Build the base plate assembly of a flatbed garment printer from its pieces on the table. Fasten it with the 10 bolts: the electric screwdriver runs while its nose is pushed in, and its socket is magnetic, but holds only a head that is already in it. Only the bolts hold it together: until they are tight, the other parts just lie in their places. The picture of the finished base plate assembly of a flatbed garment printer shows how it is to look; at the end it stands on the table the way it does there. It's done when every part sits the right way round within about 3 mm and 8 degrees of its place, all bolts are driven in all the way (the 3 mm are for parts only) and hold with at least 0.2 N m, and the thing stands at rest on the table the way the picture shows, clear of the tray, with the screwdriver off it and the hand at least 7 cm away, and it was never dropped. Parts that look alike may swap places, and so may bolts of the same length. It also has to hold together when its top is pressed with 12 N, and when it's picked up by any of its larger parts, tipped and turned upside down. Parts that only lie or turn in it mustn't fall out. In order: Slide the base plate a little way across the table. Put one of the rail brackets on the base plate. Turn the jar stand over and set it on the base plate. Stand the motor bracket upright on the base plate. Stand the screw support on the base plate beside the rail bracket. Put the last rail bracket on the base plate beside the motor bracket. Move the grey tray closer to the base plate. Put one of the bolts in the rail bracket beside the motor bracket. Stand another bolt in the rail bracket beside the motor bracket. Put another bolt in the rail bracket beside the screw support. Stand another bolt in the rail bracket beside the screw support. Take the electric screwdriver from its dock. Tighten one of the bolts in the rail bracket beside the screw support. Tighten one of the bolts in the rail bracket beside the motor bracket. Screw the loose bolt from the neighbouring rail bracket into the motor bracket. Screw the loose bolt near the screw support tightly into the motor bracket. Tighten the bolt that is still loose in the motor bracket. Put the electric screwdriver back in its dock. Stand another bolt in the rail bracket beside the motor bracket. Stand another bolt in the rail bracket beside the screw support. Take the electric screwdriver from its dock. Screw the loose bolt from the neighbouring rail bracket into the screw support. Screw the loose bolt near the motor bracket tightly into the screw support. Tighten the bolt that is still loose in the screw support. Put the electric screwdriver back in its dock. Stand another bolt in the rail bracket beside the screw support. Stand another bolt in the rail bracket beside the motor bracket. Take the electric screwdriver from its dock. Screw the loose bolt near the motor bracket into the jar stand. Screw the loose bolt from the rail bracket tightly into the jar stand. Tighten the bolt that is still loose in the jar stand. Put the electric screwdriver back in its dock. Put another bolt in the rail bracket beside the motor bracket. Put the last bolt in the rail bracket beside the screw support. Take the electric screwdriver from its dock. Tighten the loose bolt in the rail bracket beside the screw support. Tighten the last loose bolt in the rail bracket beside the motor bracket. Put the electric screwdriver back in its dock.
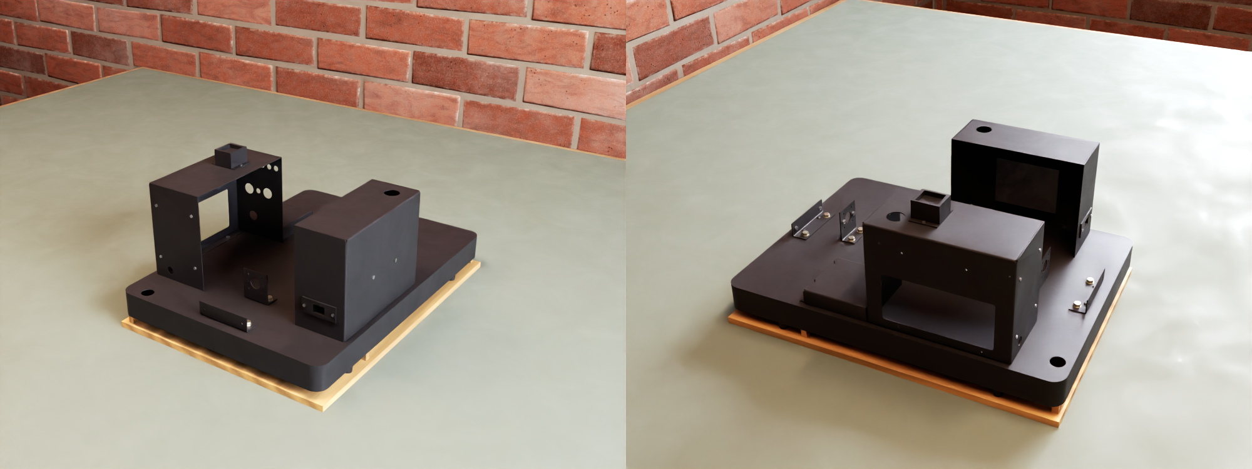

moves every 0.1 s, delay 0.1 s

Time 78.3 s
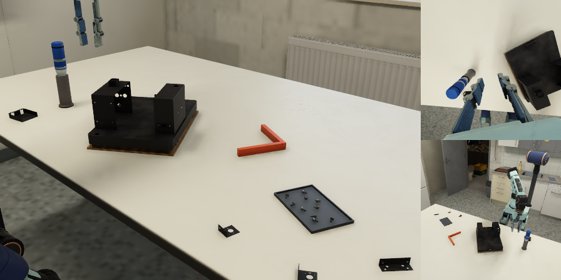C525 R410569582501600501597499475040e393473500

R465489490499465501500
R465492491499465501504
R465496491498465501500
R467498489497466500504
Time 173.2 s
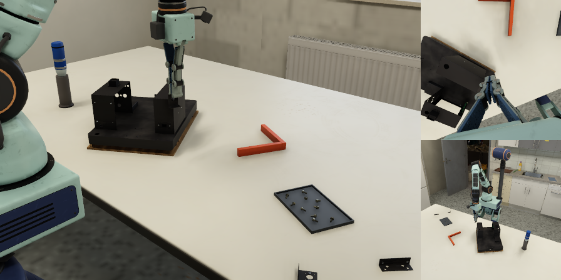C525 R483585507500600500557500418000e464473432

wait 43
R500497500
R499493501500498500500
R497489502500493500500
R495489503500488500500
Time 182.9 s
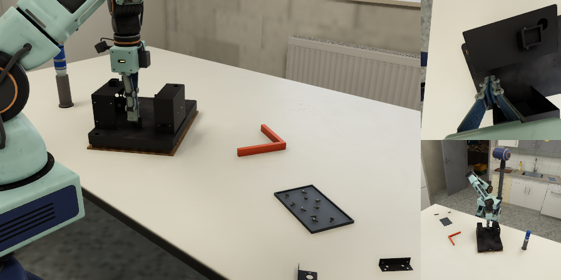C525 R454606519500600501518499598000e482494446

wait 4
R500500500500500499500
hold
hold
hold
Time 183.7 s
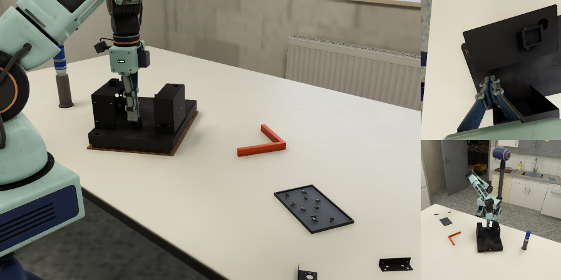C525 R454606519501600501518498598000e481493446

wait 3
R500502500
R500504500e501505500
R500504500
hold
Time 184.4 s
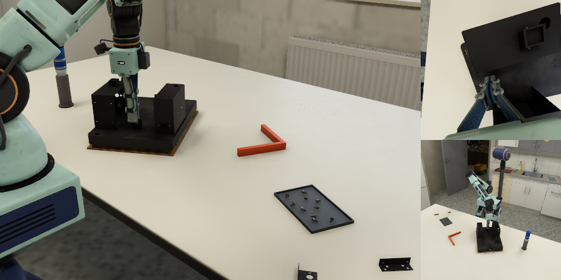C525 R454607519500600501518499598000e482495446

hold
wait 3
R500500500500500500514
hold
hold
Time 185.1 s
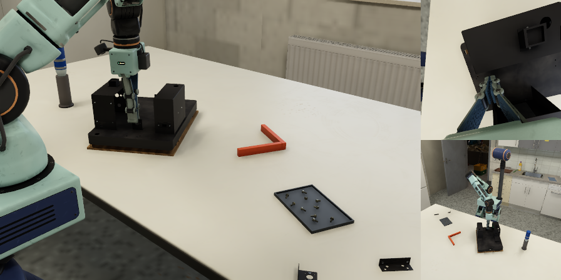C525 R454607519500600501518499598021e482495446

R500500500500500500491
hold
hold
hold
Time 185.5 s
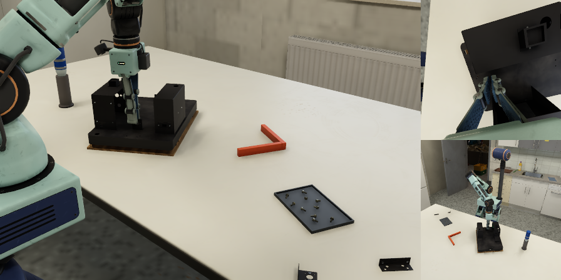C525 R454607519500600501518499598007e482495446

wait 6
R500499500
R500496500
R500493500
R500494500e500494501
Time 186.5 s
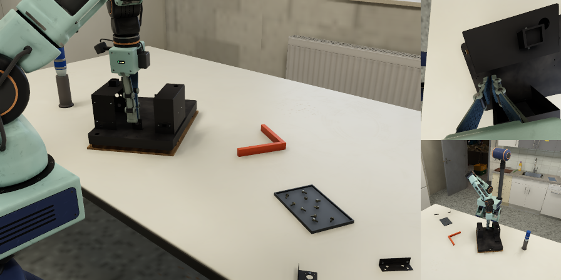C525 R454606519501600501518498598007e481494446

hold
hold
hold
hold
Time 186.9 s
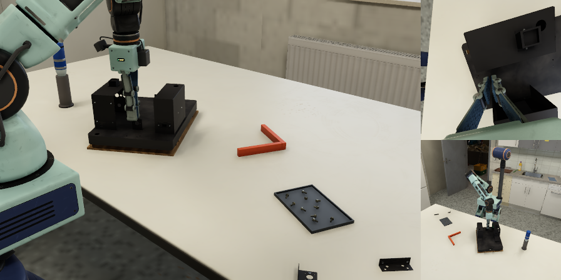C525 R454605519500600501518499598007e482493446

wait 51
R500496500499500500500
R501491500
R503482499499500500500
R505473497499500500503
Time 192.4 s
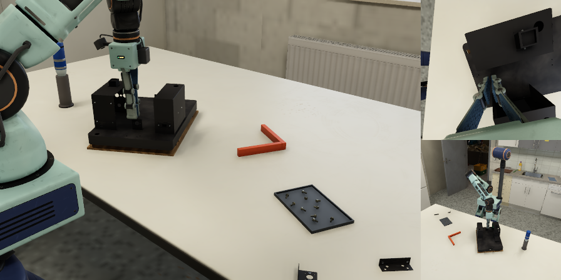C525 R454602519500600500518500598007e481491445

R510468493
R517467489500500500504
R525474484e505489472
R531483480
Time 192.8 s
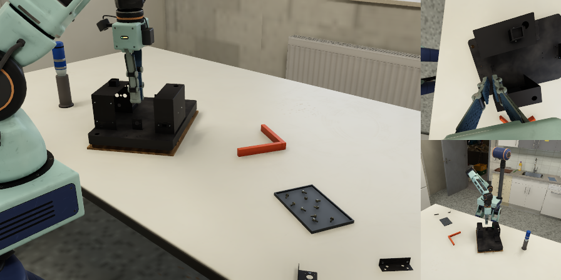C525 R461587514501600500518499598011e481485435

R537492476
R540497473500500500505
R542501471e510501468
R541504469
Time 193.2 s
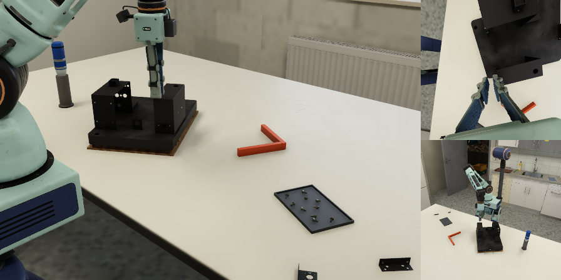C525 R476585504501600501518499598015e485483420

R539506468499501500500
R537507465499501500505
R536509464e506504469
R536510463
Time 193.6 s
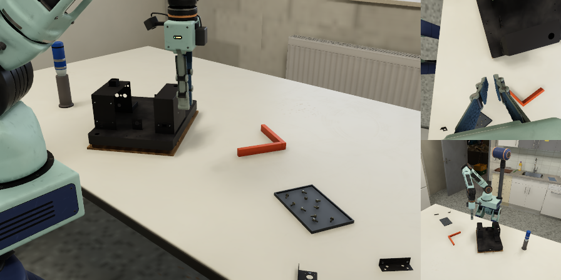C525 R493588490500600500519500598020e488485407

R535511461
R534512458499500500505
R530512458e502506469
R527511458
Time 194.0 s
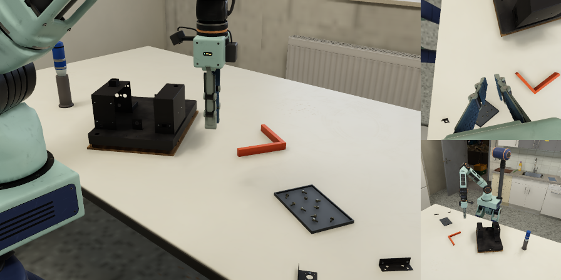C525 R509593472500600500519500598025e489487393

R525511458
R523511458500500499504
R522510456e495506470
R522507456
